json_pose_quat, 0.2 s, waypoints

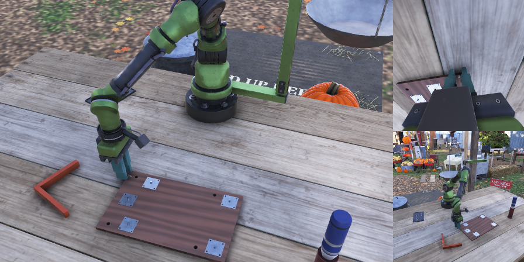R 379 -112 783, -1 7 -100, -100 -7 0, 18. Camera 966 331 1502, -72 -29 -64, -36 93 -1
{"arm": {"position": [0.379, -0.112, 0.783], "rotation": [0.024, -0.731, 0.681, 0.028], "gripper": 0.018}}

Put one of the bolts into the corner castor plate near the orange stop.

{"arm": {"position": [0.379, -0.115, 0.781], "rotation": [0.099, -0.721, 0.677, 0.106]}}
